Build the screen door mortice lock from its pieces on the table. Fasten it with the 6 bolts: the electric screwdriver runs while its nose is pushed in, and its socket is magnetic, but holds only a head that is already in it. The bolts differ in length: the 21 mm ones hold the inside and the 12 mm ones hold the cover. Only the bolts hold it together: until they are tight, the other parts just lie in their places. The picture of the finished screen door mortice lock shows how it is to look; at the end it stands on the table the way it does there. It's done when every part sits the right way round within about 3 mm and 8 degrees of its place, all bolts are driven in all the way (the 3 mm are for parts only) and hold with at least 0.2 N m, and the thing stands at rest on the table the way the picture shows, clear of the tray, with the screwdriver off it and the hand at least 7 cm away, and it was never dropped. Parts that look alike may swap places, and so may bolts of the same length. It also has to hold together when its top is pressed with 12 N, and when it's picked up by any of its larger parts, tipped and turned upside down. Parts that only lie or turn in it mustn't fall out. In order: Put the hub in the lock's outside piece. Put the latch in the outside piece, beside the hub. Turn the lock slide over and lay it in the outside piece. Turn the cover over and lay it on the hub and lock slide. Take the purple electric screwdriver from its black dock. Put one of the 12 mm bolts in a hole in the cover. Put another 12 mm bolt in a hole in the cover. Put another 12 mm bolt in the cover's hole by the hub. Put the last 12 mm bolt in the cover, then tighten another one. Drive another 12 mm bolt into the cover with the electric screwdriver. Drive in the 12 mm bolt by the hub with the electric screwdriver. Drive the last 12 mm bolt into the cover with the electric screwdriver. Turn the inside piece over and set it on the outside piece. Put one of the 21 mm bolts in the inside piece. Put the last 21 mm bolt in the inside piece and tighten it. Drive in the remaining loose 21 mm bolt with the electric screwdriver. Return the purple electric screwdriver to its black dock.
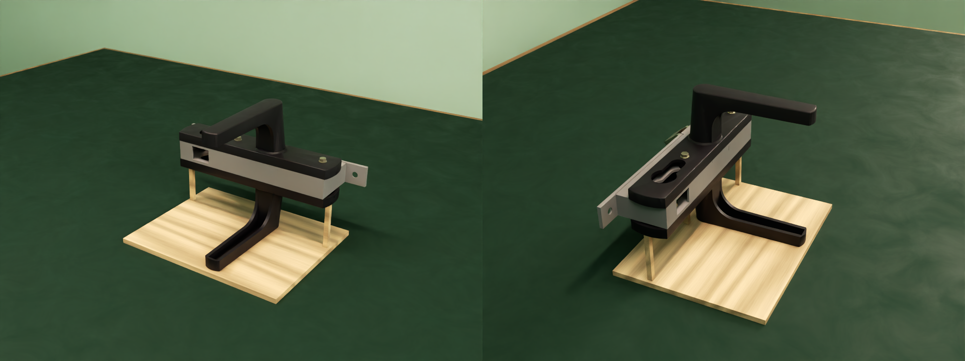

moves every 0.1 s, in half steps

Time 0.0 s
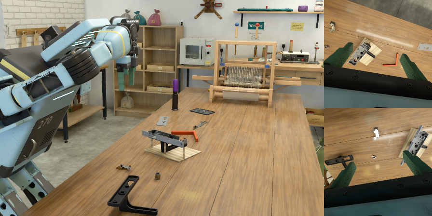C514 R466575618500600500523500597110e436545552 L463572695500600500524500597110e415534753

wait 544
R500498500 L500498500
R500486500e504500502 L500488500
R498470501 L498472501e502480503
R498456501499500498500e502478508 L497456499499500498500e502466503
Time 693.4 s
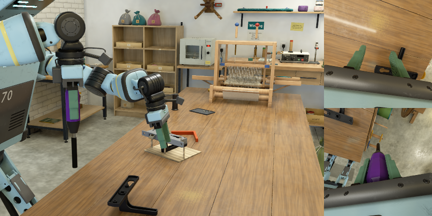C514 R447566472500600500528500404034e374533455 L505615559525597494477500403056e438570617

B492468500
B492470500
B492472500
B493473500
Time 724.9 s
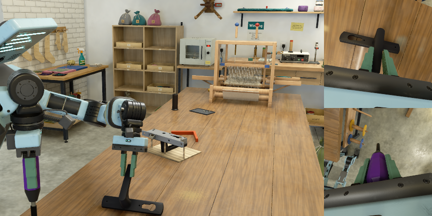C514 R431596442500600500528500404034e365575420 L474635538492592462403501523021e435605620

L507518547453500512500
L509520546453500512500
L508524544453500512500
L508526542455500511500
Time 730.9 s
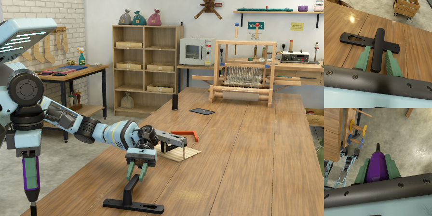C514 R430596442500600500528500404034e365575420 L478646556480544413402501522036e420627640

L498496501
L499488503
L503478505501500502500
L509468507505498504500
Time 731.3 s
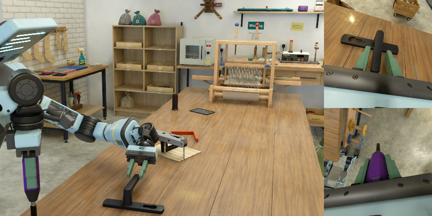C514 R430596442500600500528500404034e365575420 L478643556480545413402500522036e421626640

L515460502509492511524
L521454497517486520500
L528452488524480528500
L531458482530474535500
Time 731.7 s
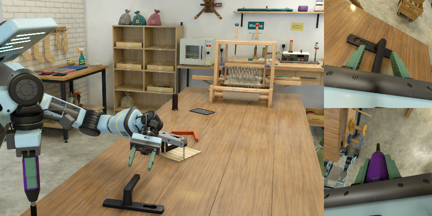C514 R430596442500600500528500404034e365575420 L483634555482554418402481509060e426619639

L532466479535468540500
L530472480537464539500
L524476481537460539500
L521478481538456536500
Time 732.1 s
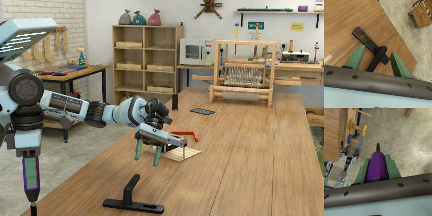C514 R430596442500600500528500404034e365575420 L489628551485570430414456474060e433607631

L518482483537456534500
L514484485535454531500
L511486484534452529500
L510488485534450526500
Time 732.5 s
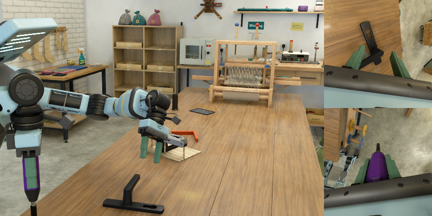C514 R430596442500600500528500404034e365575420 L492624547489583446441451436060e437597622

L506490487533448524500
L502492487534446522500
L500496488533444520500
L498498489531444517500
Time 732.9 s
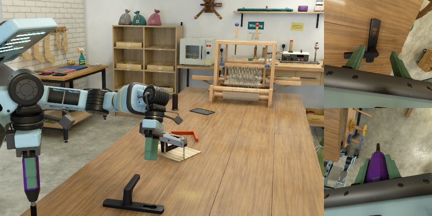C514 R430596442500600500528500404034e365575420 L493623544493593465480464409060e438589613

L495500491530442512500
L492502491531442509500
L488504491530442508500
L486506492528440504500
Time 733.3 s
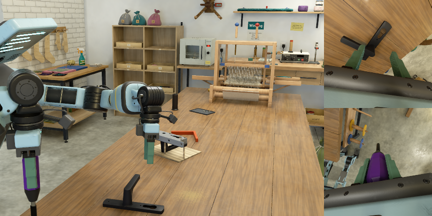C514 R430596442500600500528500404034e365575420 L491624542498599485524486404060e438585605

L484508493529440501500
L480510493527440498500
L477512493526438494500
L474516495525440492500e492510467
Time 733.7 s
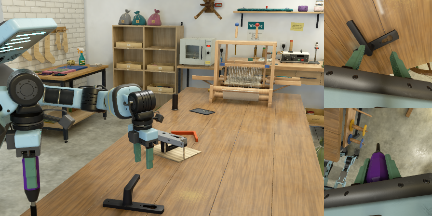C514 R430596442500600500528500404034e365575420 L487626541503600505564502423060e437584598

L469518495524440490500
L466522497524440486500
L462526499523442484500e496498481
L462524499520450486500e499486487
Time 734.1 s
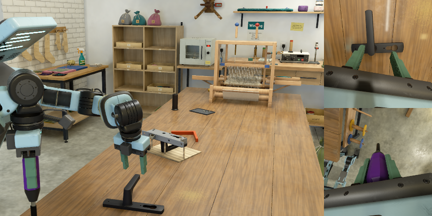C514 R430596442500600500528500404034e364574420 L479631540507597525591504458060e435586593

L469520502516460488500e499486491
Re496498498 L476518503511474491500
L487506501506484494500e498492497
L490506499503492498500
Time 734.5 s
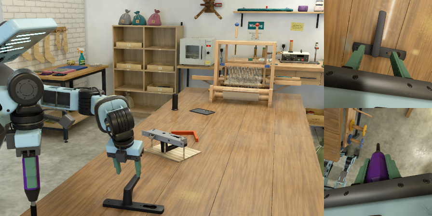C514 R430596442500600500528500404034e364574420 L475634541508594533597501475060e435584591

L495502499502496499500e499490498
hold
hold
L498500501
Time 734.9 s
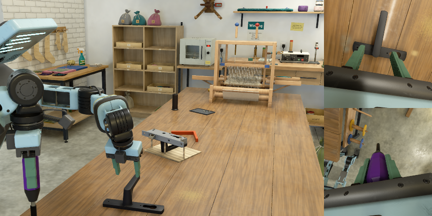C514 R430596442500600500528500404034e364574420 L474634541508594534597501476060e435583591

hold
hold
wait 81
L500504500500500500476
L501510502
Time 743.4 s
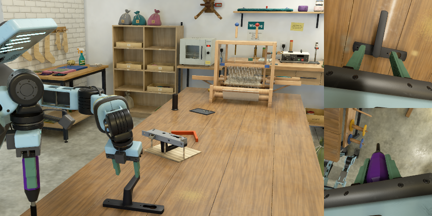C514 R430596442500600500528500404034e364574420 L474635541508594534597501476050e435583591

L501522502500498500500
L502532503
L501540506
L502546508
